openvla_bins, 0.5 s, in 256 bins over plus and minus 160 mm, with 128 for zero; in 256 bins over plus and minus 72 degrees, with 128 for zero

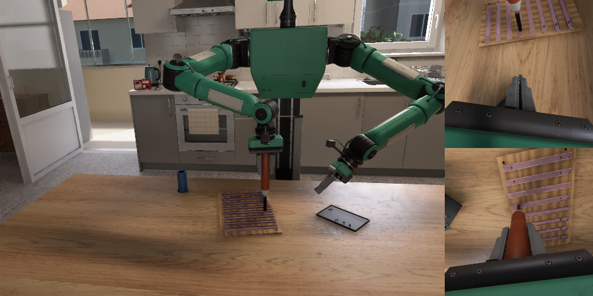R 148 79 1124, 4 94 33, -100 5 -3, 29. L 339 147 1148, -68 72 15, 17 -5 98, 2. Base. Camera 606, -4 -95 -32

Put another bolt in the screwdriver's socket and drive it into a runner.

128 128 128 128 128 128 0 66 129 145 153 95 170 0 128 128 128
